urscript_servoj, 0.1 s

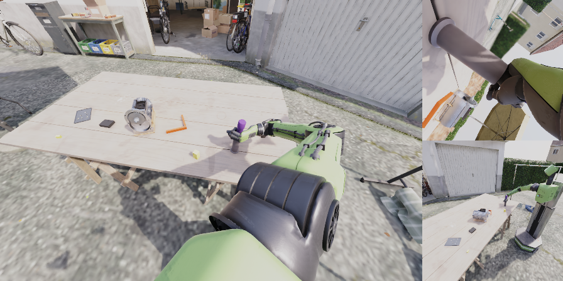R joints -31 69 62 78 -39, 379 -505 127, 99 15 -6, -16 98 -9, 0, tips 13 61 118, 21 49 119, 6 43 76, -9 37 69. Torso joints 668. Base. Head -48 50. Camera 101 -55 660, 43 -48 -76, -74 -67 0
servoj([-0.5414, 1.2062, 1.0737, 1.3576, -0.6740])
rq_move(255)
set_thumb([0.013, 0.061, 0.118])
set_index([0.021, 0.049, 0.119])
set_middle([0.006, 0.043, 0.076])
set_ring([-0.009, 0.037, 0.069])
set_torso([0.668])
set_base([0.000, 0.000, 0.0000])
set_head([-0.8376, 0.8710])

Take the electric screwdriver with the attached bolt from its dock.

servoj([-0.5387, 1.2046, 1.0683, 1.3590, -0.6767])
set_thumb([0.019, 0.080, 0.106])
set_index([0.020, 0.038, 0.113])
set_middle([0.006, 0.042, 0.072])
set_ring([-0.009, 0.039, 0.064])
set_torso([0.678])
set_base([0.000, 0.000, 0.0005])
set_head([-0.8361, 0.8719])
